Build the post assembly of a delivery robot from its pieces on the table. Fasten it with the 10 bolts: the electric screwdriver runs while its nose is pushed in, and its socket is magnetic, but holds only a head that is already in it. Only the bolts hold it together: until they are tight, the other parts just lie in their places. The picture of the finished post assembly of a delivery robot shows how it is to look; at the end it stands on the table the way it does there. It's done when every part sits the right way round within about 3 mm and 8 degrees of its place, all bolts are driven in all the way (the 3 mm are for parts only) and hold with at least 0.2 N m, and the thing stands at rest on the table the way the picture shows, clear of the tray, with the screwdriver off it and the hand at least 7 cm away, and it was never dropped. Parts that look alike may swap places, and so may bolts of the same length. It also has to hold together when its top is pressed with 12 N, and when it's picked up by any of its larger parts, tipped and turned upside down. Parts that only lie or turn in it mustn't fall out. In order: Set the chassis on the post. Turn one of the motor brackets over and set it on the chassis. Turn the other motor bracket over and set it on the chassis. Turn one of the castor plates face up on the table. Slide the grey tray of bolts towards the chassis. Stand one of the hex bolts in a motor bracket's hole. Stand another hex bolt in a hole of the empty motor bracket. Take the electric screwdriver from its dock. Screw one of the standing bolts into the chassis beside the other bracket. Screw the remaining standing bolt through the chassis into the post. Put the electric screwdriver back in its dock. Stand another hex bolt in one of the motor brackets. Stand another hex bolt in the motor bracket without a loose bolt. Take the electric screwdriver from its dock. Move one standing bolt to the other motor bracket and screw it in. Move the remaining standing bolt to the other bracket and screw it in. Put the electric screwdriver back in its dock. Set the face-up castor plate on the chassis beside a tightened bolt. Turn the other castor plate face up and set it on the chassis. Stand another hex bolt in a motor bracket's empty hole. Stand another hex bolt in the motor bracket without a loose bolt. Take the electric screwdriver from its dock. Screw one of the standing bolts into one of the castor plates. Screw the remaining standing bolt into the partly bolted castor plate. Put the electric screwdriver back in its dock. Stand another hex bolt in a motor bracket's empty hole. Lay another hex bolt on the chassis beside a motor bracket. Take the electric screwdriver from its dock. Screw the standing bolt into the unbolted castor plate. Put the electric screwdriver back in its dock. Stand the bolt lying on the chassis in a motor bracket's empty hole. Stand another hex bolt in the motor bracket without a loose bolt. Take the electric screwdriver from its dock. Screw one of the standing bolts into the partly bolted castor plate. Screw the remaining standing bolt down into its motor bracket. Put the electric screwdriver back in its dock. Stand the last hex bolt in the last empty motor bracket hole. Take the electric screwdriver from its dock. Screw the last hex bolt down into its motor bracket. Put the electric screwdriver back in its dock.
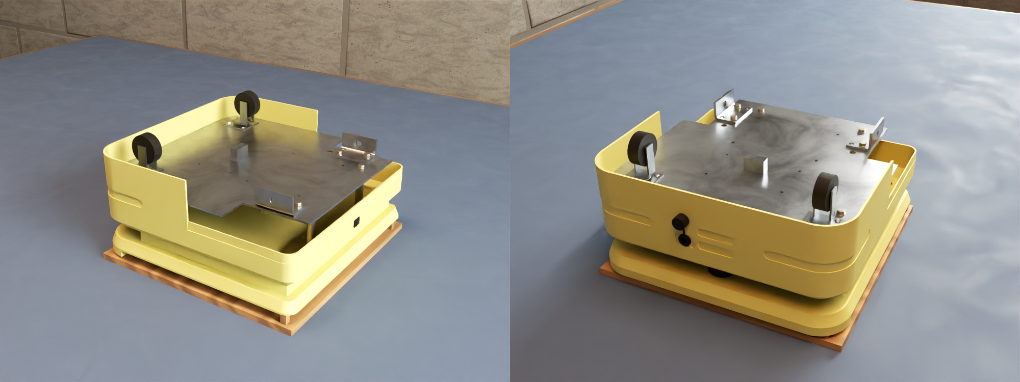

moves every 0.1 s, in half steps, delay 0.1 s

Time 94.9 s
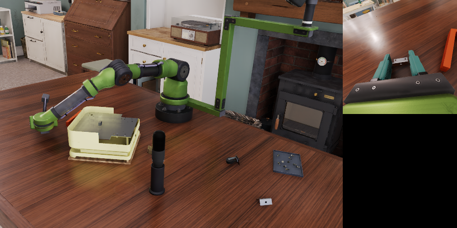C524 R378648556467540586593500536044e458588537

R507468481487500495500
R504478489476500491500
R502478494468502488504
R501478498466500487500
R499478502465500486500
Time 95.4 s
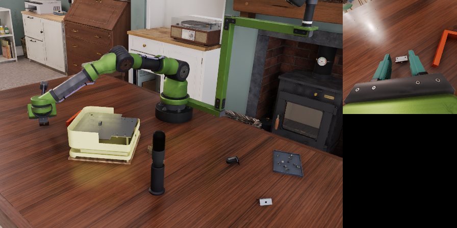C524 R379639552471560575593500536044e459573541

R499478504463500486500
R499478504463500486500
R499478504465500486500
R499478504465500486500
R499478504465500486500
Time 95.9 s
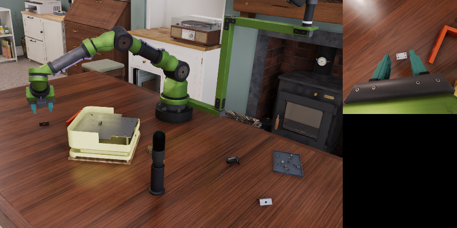C524 R379634553479582553593500536048e457561551

R499476504463500486500
R499476504463500484500
R499476504465500484500
R499476504465500486500
R498476506465500486500
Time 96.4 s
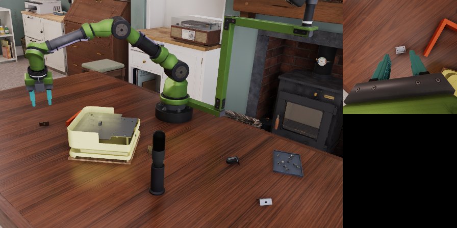C524 R379628554492597523593499536048e455553565

R498486506468500488500
R497506501476500491500
R500522500485500494500
R500532500493500497500
R499528502
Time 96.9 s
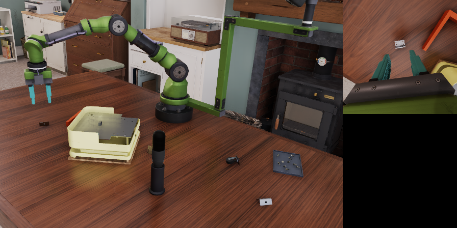C524 R379628554500600501593500536048e451552575

hold
hold
hold
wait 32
R500506500
R501522498
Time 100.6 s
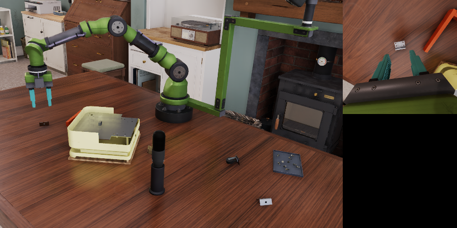C524 R378631554500600501593500536048e451553575

R501542498
R500554500500502500500
R500558500
R500560500
R500554500
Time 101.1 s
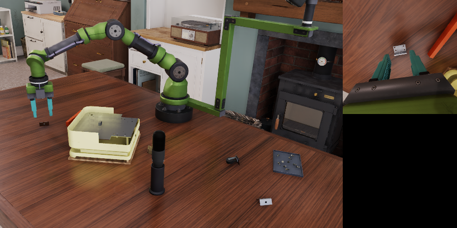C524 R379643554500600501594500535048e448557575

R500540500
R500526500
hold
hold
hold
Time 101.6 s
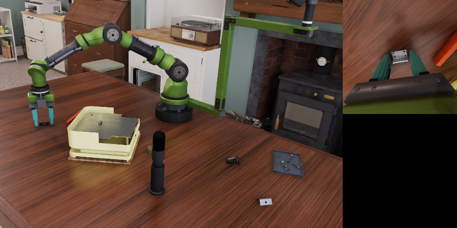C524 R379651554500600501594500535048e446560574

hold
R500500500
R500504500
R500506500
R500508500
R500508500
R500508500
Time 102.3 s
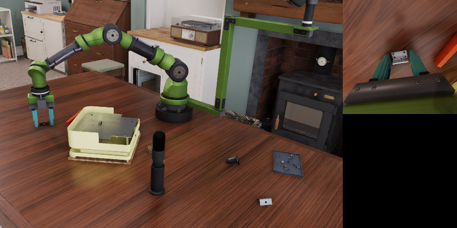C524 R379652554500600501593500535048e446561574

R500506500
R500500500
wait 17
R500500500500500500460
R500500500500500500460
R500500500500500500460
hold
hold
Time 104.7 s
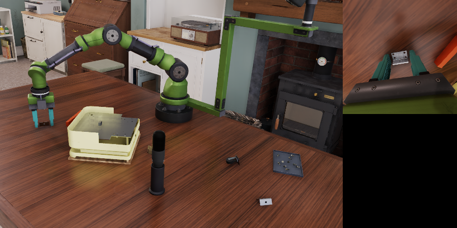C524 R379653554500600501593500535041e446561574

R500500500500500500490
R500500500500500500490
R500500500500500500490
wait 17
R500496500
R500476500
R503452497
R517432489500504500500
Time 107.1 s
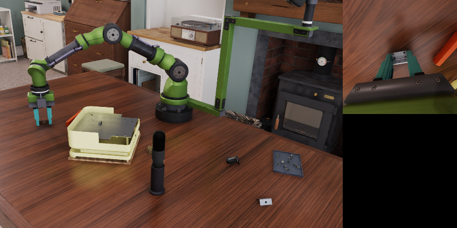C524 R379649554500600501594500535036e446560574

R534422479500510500500
R549422468500512500500
R560430461501512498500
R567438455501510498500
R572444453500510500500
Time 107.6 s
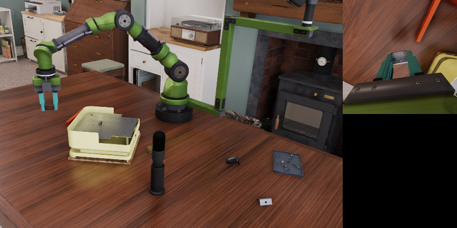C524 R390630547499600501596500527036e457547573

R575452450500510500500
R578458449501512498500
R580464449499512497500
R580470448498510499500
R581474446500510500500
